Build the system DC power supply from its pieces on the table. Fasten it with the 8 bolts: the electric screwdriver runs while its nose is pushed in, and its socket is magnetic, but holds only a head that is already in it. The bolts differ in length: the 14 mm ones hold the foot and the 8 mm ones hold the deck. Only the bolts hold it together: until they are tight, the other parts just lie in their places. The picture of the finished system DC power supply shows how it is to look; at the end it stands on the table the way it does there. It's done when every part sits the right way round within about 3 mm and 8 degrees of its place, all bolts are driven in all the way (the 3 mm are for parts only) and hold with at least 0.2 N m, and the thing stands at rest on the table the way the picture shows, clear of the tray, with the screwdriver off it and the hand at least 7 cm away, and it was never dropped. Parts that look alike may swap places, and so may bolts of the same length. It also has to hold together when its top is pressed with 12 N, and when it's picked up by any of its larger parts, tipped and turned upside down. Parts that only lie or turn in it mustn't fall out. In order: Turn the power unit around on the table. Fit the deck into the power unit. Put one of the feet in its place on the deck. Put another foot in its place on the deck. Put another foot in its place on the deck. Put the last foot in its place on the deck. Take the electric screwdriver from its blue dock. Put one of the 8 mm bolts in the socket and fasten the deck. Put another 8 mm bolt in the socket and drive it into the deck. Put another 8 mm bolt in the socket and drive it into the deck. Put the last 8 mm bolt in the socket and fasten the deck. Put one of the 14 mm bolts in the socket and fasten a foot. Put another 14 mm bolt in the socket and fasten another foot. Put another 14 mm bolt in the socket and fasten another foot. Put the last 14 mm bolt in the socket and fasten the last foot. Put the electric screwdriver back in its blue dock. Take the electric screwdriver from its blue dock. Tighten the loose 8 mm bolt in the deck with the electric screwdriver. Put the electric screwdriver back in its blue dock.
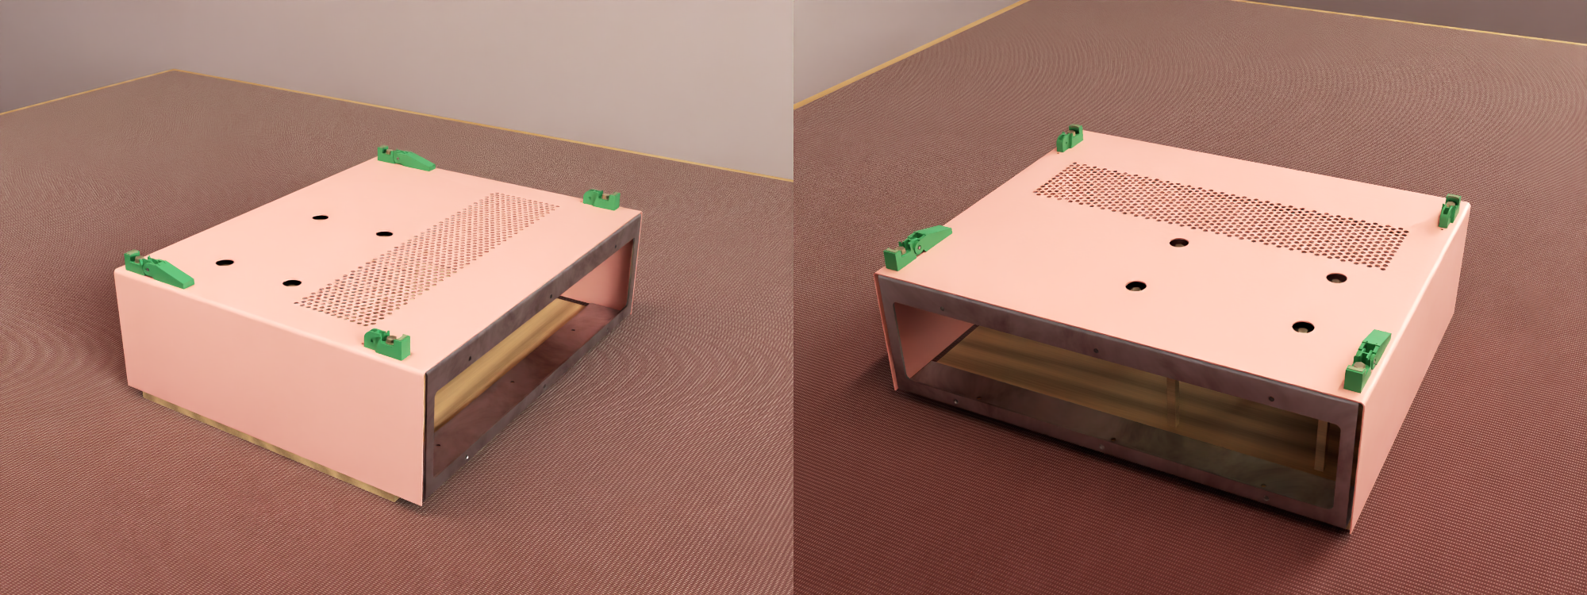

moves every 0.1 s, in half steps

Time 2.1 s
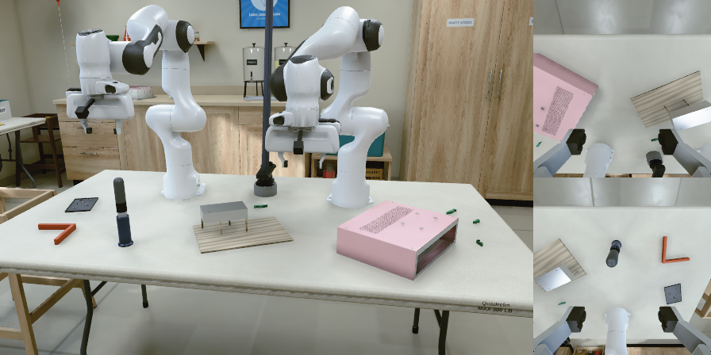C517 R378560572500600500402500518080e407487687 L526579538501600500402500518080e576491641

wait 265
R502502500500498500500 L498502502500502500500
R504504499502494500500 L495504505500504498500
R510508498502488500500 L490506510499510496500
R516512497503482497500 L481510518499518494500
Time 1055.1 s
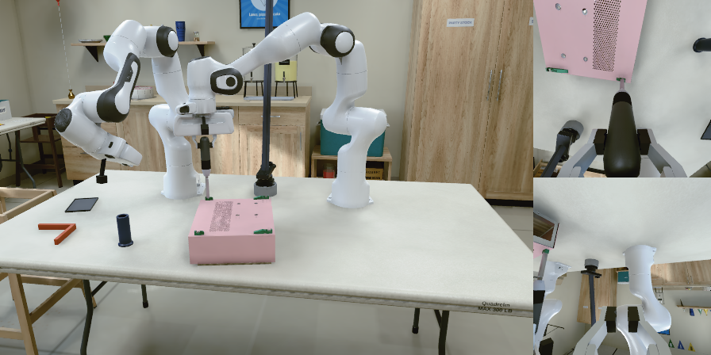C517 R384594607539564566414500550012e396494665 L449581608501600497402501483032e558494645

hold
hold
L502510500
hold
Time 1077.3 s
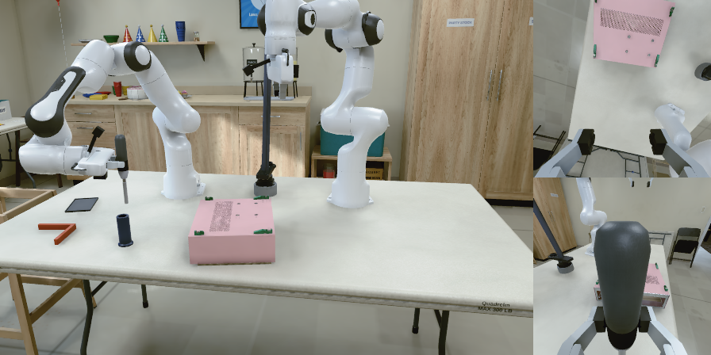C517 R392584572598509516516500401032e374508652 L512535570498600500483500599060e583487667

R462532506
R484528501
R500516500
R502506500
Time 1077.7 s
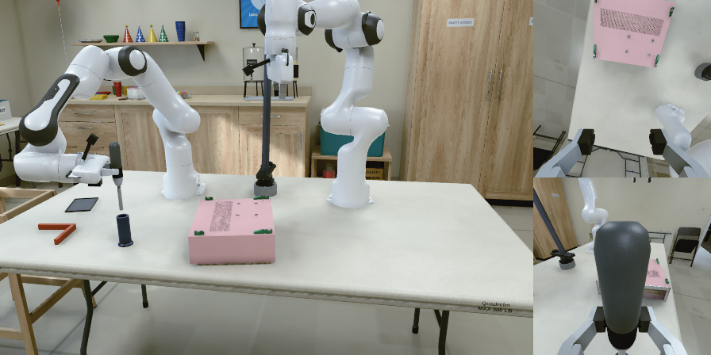C517 R388589573598509516516500401032e370512650 L511535570498600500483500599060e583487667

hold
hold
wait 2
R500504500
R500514500
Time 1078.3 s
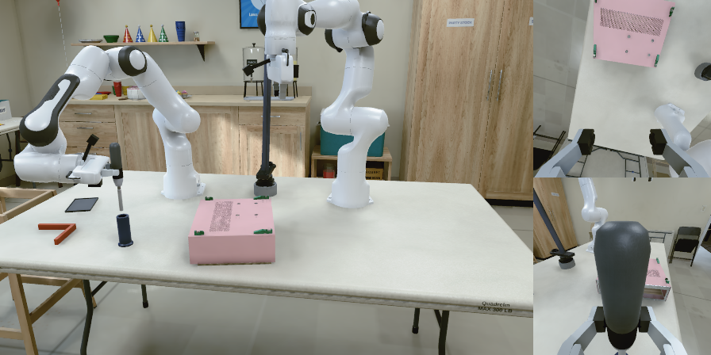C517 R388590573598509516516500401032e370512650 L512535570498600500483500599060e583487667

R500528502
R500540502
R500548500
R500550500
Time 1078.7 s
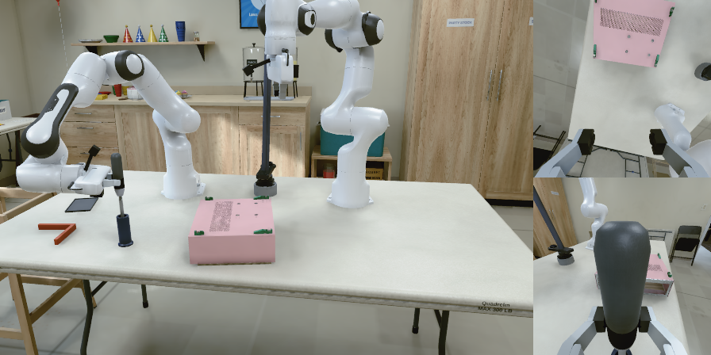C517 R388599573598509516516499401032e368516648 L512535570498600500483500599060e583487667

R500550500
R498550502
R500550500
R500546498
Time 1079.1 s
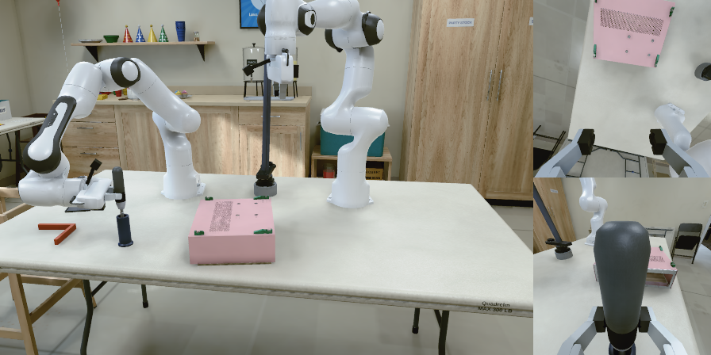C517 R388609573598509516516500401032e365522644 L512535570498600500483500599060e583487667

R502536500
R500526500
R502516500
R502512500
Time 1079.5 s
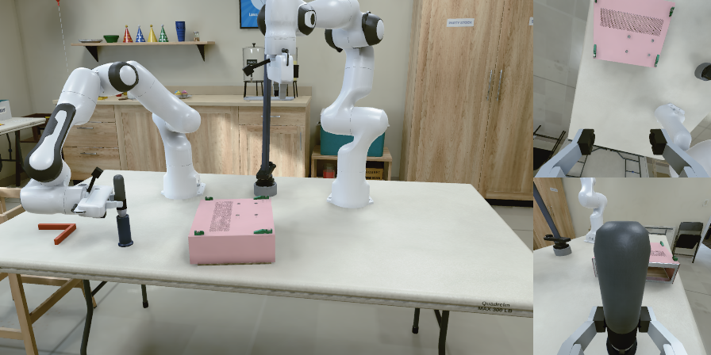C517 R388616573598509516516500401032e364526642 L512535570498600500483500599060e583487667

R500508500
R500508500
R500506500
R500504500
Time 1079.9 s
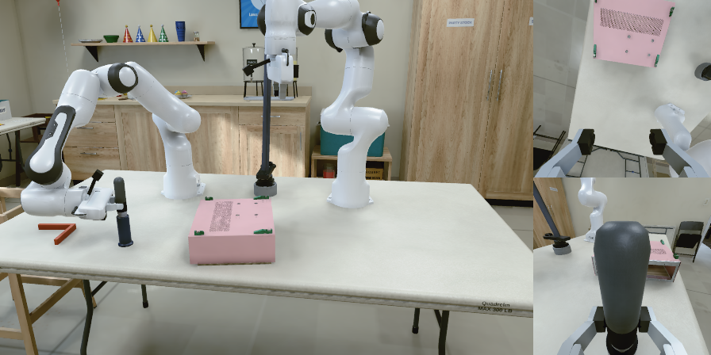C517 R388617573598509516516500401032e364527641 L512535570498600500483500599060e583487667

R500502500
hold
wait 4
R500500500500500500528
hold
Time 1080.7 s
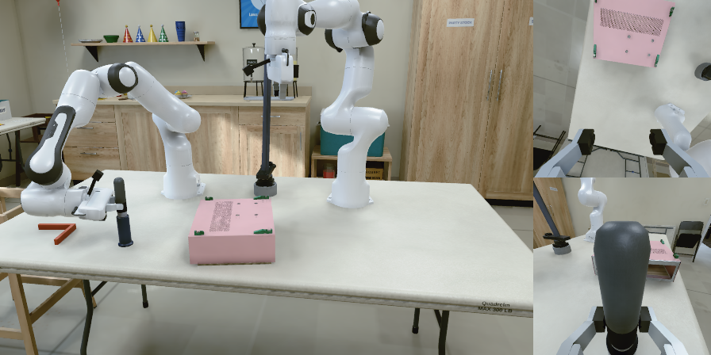C517 R388618573598509516516500401040e364527641 L512535570498600500483500599060e583487667

hold
hold
hold
hold
R496500499
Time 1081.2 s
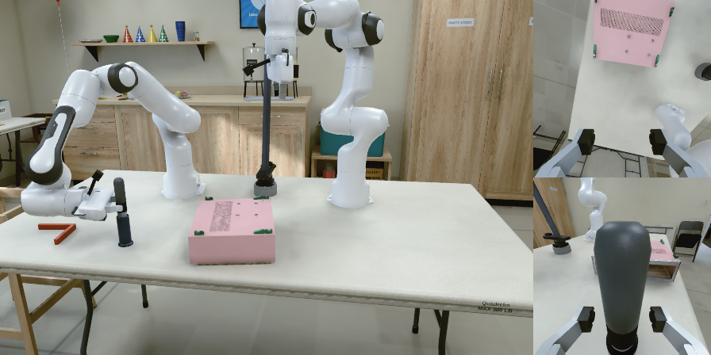C517 R388617573598509516516500401060e364527641 L512535570498600500483500599060e583487667

R489500498
R475500497
R462500494
R451500492
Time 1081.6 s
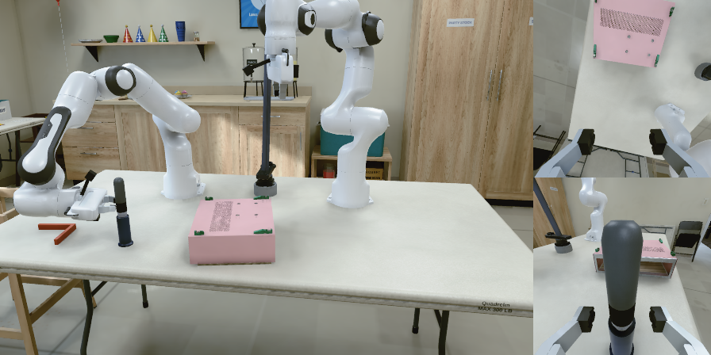C517 R382617572598509516516500401060e362529641 L512535570498600500483500599060e583487667

R449502493
R456500493
R470500494
R485500497
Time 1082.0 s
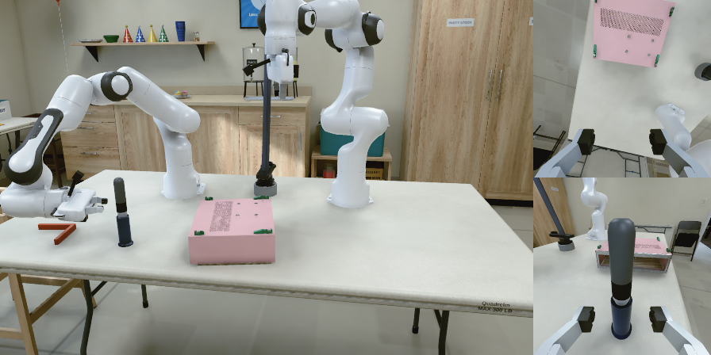C517 R374617570598509516516500401060e358533641 L512535570498600500483500599060e583487667

hold
hold
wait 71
L496506501
L490514502
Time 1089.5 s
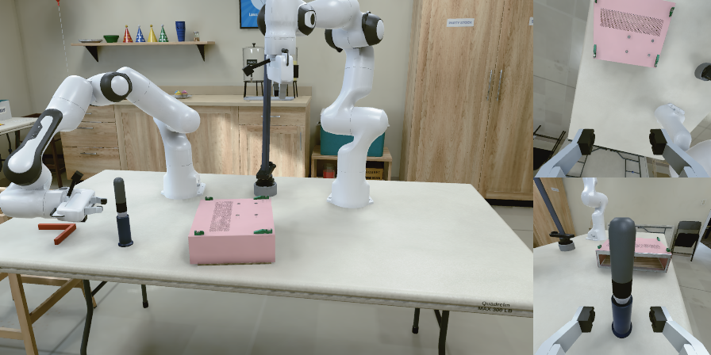C517 R373618570598509516516500401060e358534641 L511535570498600500483500599060e583487667

L482532504500502500500
L472550504
L463568508500504500500
L455580512500504498500
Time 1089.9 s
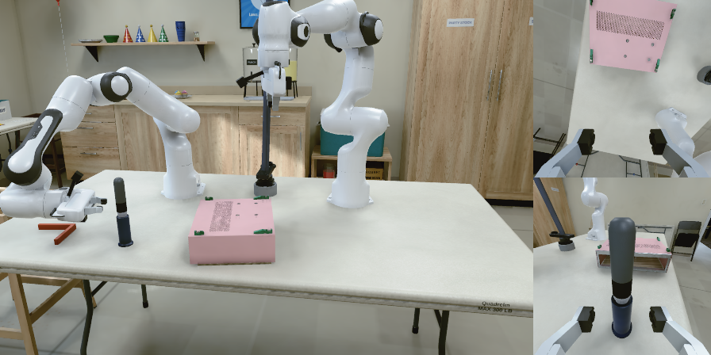C517 R373618570598509516516500401060e358534641 L506545571498600500485500599060e582487665

L452586514500504498500
L452588512500506500500
L452588512498506502500
L450590517498504500500
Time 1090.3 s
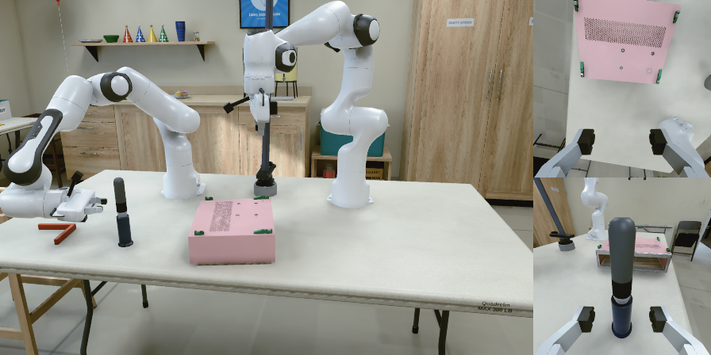C517 R373618570598509516516500401060e358534641 L497561573499600500488500599060e577488659

L451592519500504500500
L452592516500506500500
L454590514500506500500
L454588516498506500500
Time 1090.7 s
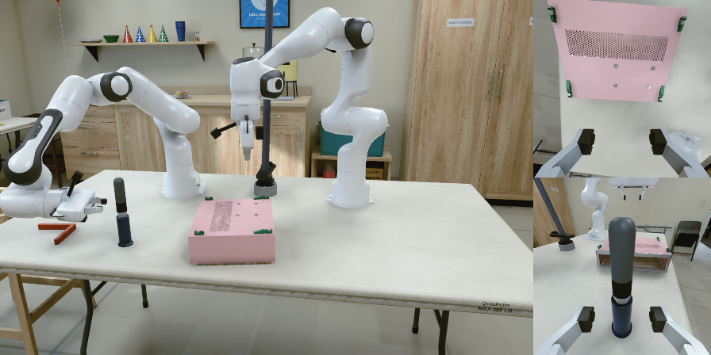C517 R373618570598509516516500401060e358534641 L485583577500600500492500600060e570490650

L454588514498504502500
L452590512500504502500
L452590512500506500500
L455586512
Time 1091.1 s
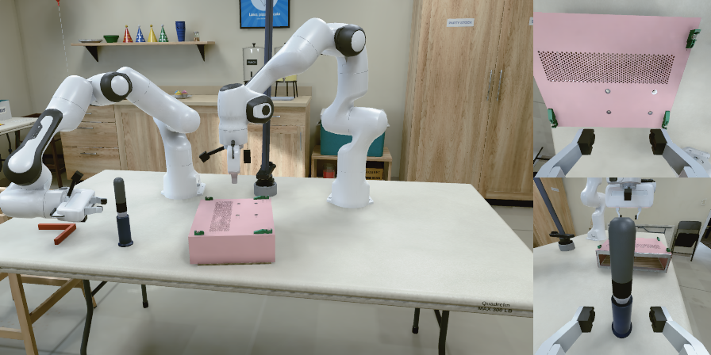C517 R373618570598509516516500401060e358534641 L475603580501600500496500600060e562495638

L469576509
L482564504500502502500
L492548500
L496534499
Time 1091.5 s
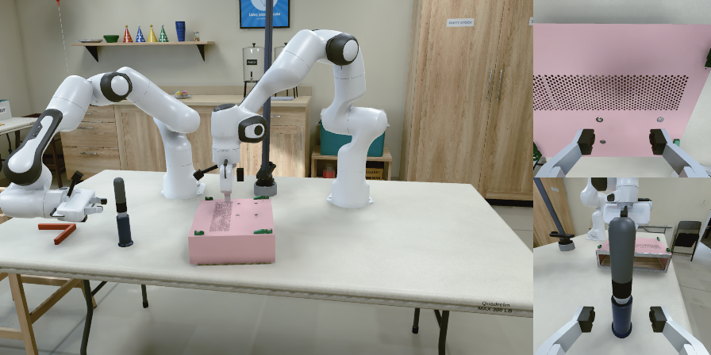C517 R373618570598509516516500401060e358534641 L470616581500600501497500600060e555500631

L498520500498500500500
hold
hold
hold
hold
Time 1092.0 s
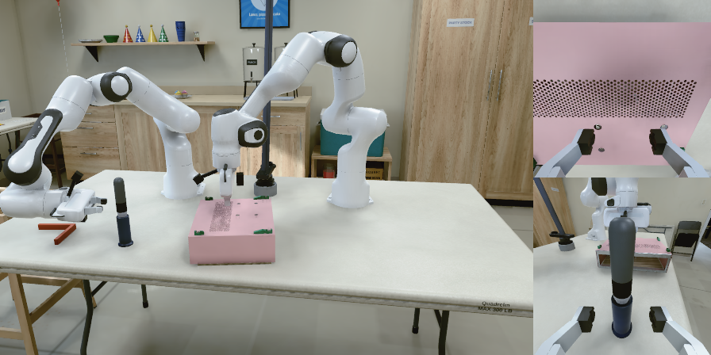C517 R373618570598509516516500401060e358534641 L470619582500600500497500600060e554501630

L500500500
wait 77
R494492499 L500492500
R485482499 L500480500
R474464495502500502500 L500462500502498500500
R470450494505502503500 L502450500504494501500
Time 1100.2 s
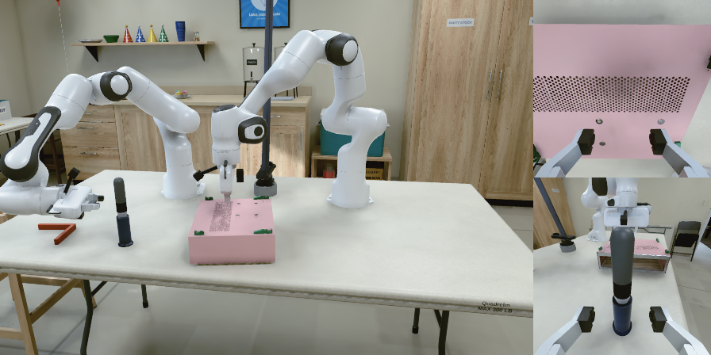C517 R370614570598509516516501401060e358533642 L470615582500600500497500600060e556500631

R478434494510502508500 L505460497506484501500
R495428497518502517500 L511482496510472500500
R510434500523504522500 L516498497513468501500
R513450501525506523500 L513500495515466501500
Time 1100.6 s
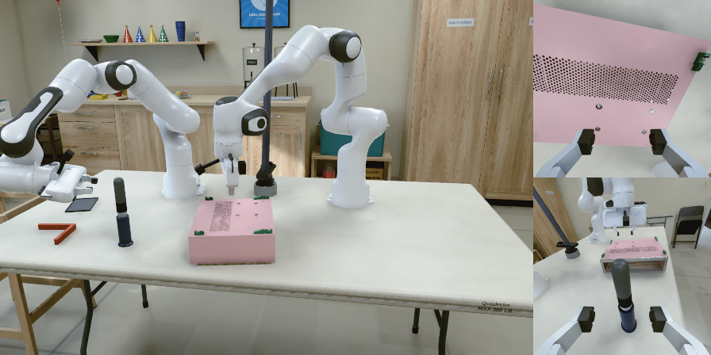C517 R368601569597516516514512402060e363523646 L472610581499600506482494598060e558498633

R509468504526508525500 L511502496515466501500
R511474502526508525500 L513504493515466501500
R511476502526508525500 L513502495513468501500
R511482502524508526500 L511504496513468501500
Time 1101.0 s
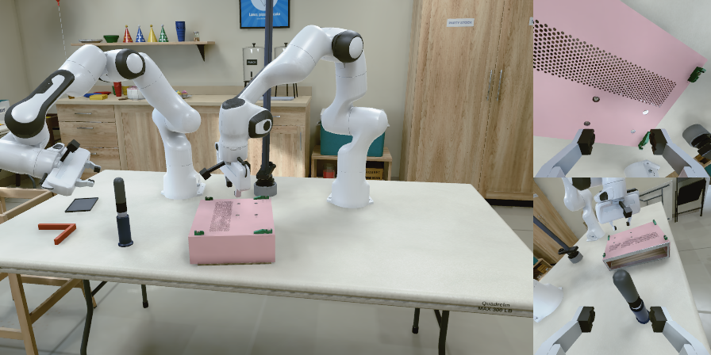C517 R371593570593533515502536407060e370513649 L475610580495598516455483588060e559498632

R509482502524510526500 L511504496515466501500
R509484502524512526500 L513504493514466499500
R509486502524514526500 L513502493514468499500
R508488500524516526500 L511502496515468501500
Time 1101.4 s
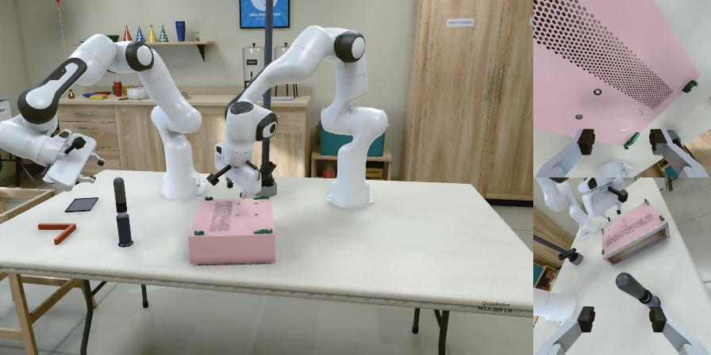C517 R373590570587547514486551415060e377506653 L477611579489596525435475571060e560498631

R508490500522516524500 L513502493515466501500
R508490500522516524500 L513502493515466501500
R509492502522516524500 L513502493514468499500
R509492502520518526500 L513502495514468499500
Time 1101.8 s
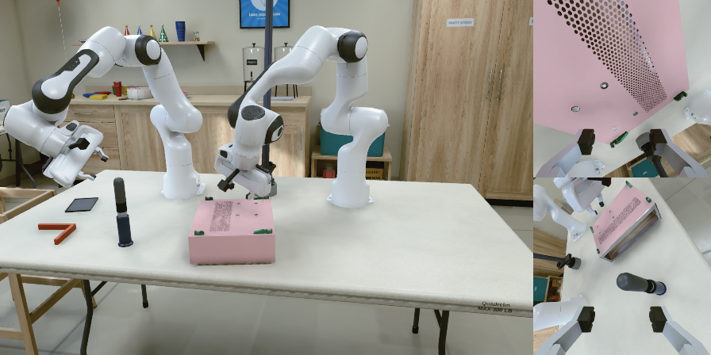C517 R374588571580558512468560427060e384501657 L480612578483594531421468552060e562498630

R508492500520520526500 L513502495515468501500
R508492500518520525500 L513502493515466501500
R508496500517520523500 L511502494514468499500
R508496500517522523500 L511502494515468501500
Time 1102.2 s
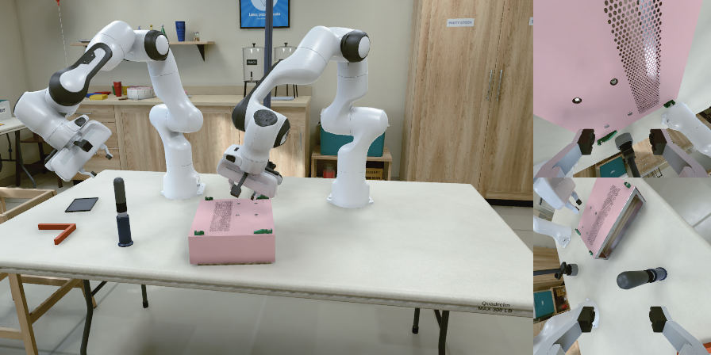C517 R376586571569572510444562445060e390497662 L483612576473590536410464524060e563498629

R511496502518522525500 L511502494515468501500
R511496502516522525500 L513502493516468501500
R509498502513524524500 L511502494516468501500
R506498501513526524500 L512504491516468501500
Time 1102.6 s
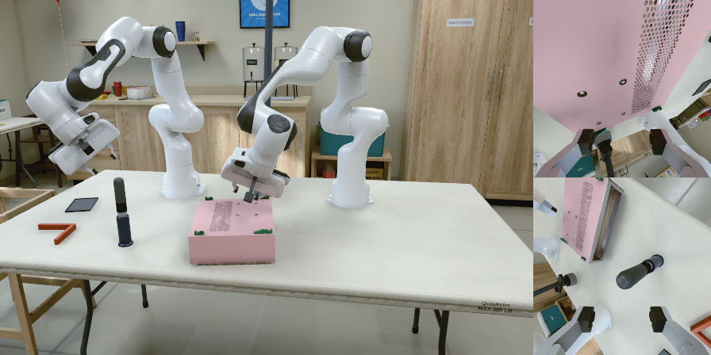C517 R378586571557582509425556464060e395494666 L485612575464585538408462496060e565498629

R508498500513526524500 L513504493516468501500
R511498502511526522500 L513502493516468501500
R511498502509526523500 L513500493516468501500
R508500500509526523500 L513502493516468501500
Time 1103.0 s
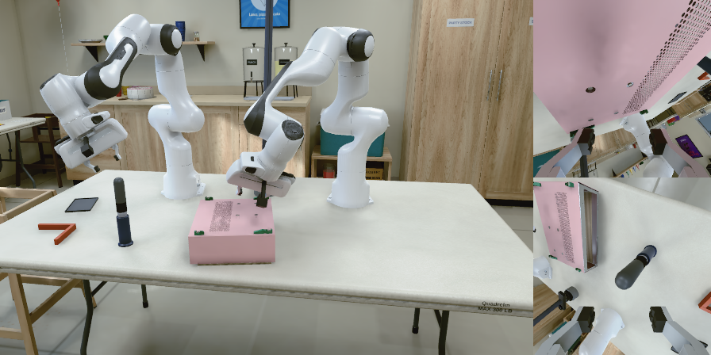C517 R380585571543590506411544486060e399491671 L488613573454580538412464469060e566498628

R508502500509528523500 L513504493516468501500
R509500502509528523500 L513502493517468502500
R509500502507528521500 L512502491517468502500
R509500502505528522500 L513502493517470502500
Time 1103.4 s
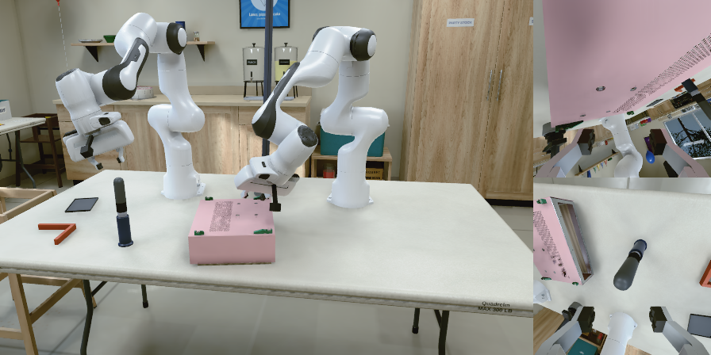C517 R382585572529596504405529509060e403490675 L490614572444575536423469444060e568497628

R509504502505530522500 L511502494517470502500
R509504502503530522500 L510502492517468502500
R507506503501530522500 L511502494517468502500
R509504502501528522500 L511502494517470502500
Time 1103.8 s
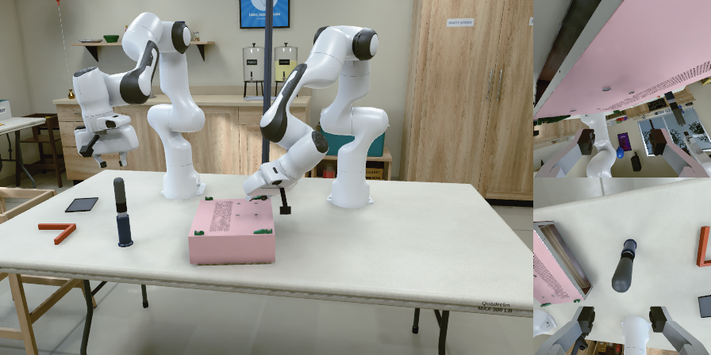C517 R384586572514599502406513532060e405489678 L493614570434569530440476424060e569497628

R509506502500526518500 L511502494517470504500
R508508500499524516500 L513504493519470504500
R506508501499518513500 L513502493519470504500
R504506499497510507500 L512500491517470504500
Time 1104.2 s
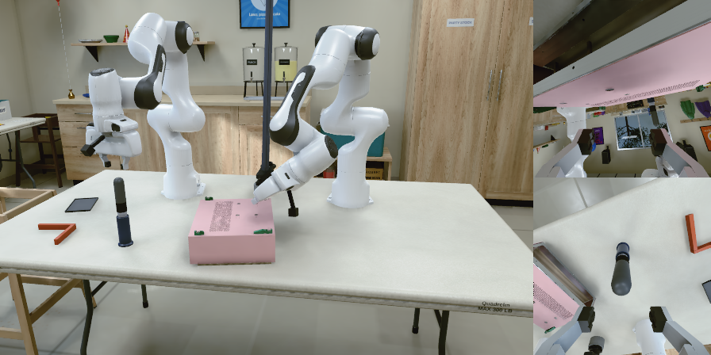C517 R385588573502600500413501548060e407489680 L495614569426563523460487409060e570496628

R502502500498504502500 L512502491517470504500
L512504491517470504500
L511514494515476505500
L509524496511482504500
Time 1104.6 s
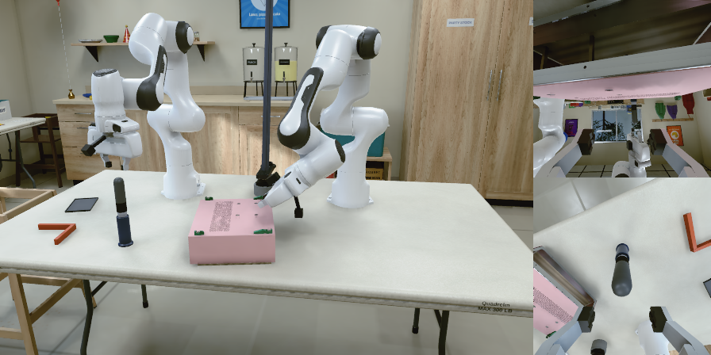C517 R386588572500600499413501550060e407488680 L498616567420558514481498402060e571496628

L508530498
L502526500
L500516500500500500500
L498506500
